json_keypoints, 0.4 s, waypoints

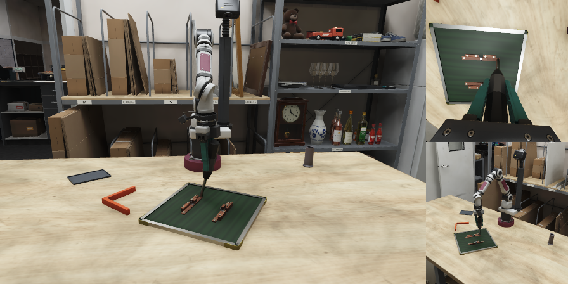R 374 -17 898, -2 7 -100, -84 55 6, 33. Camera 1264 -126 1212, -96 13 -25, 13 99 2
{"arm": {"points": [376.9, -25.2, 1017.3, 396.2, -30.9, 896.1, 352.1, -2.2, 899.2]}}

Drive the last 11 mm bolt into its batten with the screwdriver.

{"arm": {"points": [402.1, 1.5, 1012.9, 397.3, -7.7, 892.8, 379.6, 4.1, 894.5]}}
